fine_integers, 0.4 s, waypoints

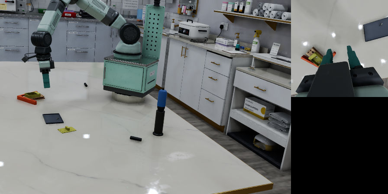R 402 -278 121, -8 9 -99, 78 63 0, 44. Camera 1778 732 598, -90 -32 -29, -36 93 10
40159,-27820,12114,-13108,-27337,-768,4397

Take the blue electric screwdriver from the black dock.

44067,-12261,16179,-13247,-27548,-701,5797
